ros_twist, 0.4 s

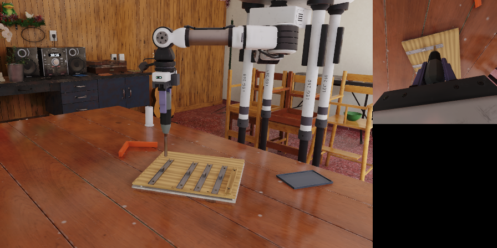R 761 -110 218, 0 1 -100, -92 -39 0, 34. Base. Camera 1497 557 439, -76 -60 -27, -62 78 2

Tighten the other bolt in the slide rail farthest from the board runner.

twist: {linear: {x: -0.039, y: -0.016, z: -0.012}, angular: {x: 0.00, y: 0.00, z: 0.00}}
gripper: {position: 0.000}
cmd_vel: {linear: {x: 0.000, y: 0.000}, angular: {z: 0.000}}
